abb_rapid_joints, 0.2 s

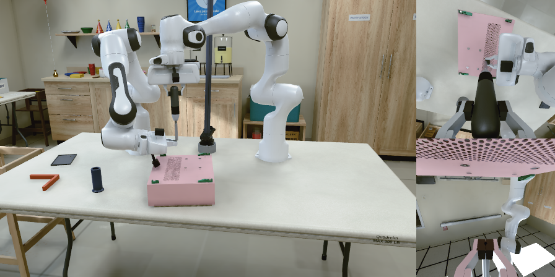R joints -10 25 25 128 75 78 31, 482 -49 200, -34 93 -13, -94 -34 0, 1. L joints 18 3 27 104 -3 72 66, 478 -41 404, 2 2 -100, 35 -94 -1, 32. Camera 1748 316 617, -94 -17 -29, -17 99 -1
T_ROB_R: MoveAbsJ [-10.0,24.7,25.4,127.8,75.1,77.8,31.4], vmax, fine, tool0;
T_ROB_R: g_MoveTo 1.2;
T_ROB_L: MoveAbsJ [17.6,3.3,27.2,104.2,-3.0,72.4,66.0], vmax, fine, tool0;
T_ROB_L: g_MoveTo 32.2;

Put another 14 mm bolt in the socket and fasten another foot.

T_ROB_R: g_MoveTo 12.2;
T_ROB_L: MoveAbsJ [17.6,3.3,27.2,104.3,-2.9,72.3,65.9], vmax, fine, tool0;
T_ROB_L: g_MoveTo 0.3;
